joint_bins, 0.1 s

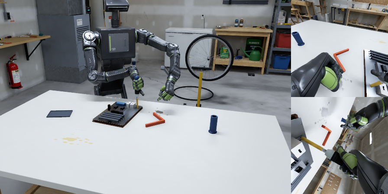R joints 37 6 -59 92 -37 -80 -11, 582 -65 925, 60 -75 -26, 77 63 -4, 0, tips 65 97 78, 21 30 70, 5 29 60, -11 28 55, -27 37 70. L joints 74 30 -95 58 119 -31 13, 638 96 858, -17 -62 -77, -98 15 10, 0, tips 21 -44 80, 17 -47 124, 6 -44 74, -10 -40 66, -22 -38 60. Torso joints 425. Base. Camera 2036 -596 1476, -86 37 -36, 39 92 0

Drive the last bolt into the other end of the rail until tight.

128 128 128 127 128 129 129 1 128 128 128 128 128 128 128 128 128 128 128 128 128 128 128 128 128 128 128 128 128 128 0 128 128 128 128 128 128 128 128 128 128 128 128 128 128 128 128 128 128 128
